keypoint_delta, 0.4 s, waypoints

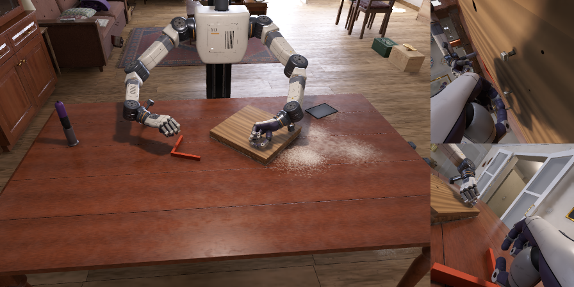R -170 780 1038, 57 78 -25, 72 -62 -32, 4, tips 18 33 106, 18 61 108, 7 44 74, -10 40 66, -21 39 60. L 174 803 988, -40 46 -79, 84 -15 -52, 0, tips 18 -41 106, 19 -54 107, 6 -44 69, -10 -41 62, -21 -40 56. Base. Camera 856, 0 62 78, 100 0 0

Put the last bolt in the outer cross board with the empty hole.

R500500500503497499497503501t500500500i500500500m500500500r500500499l500500500 L501501501t500499500i500502499m500500500r500500499l500500500 B500500500
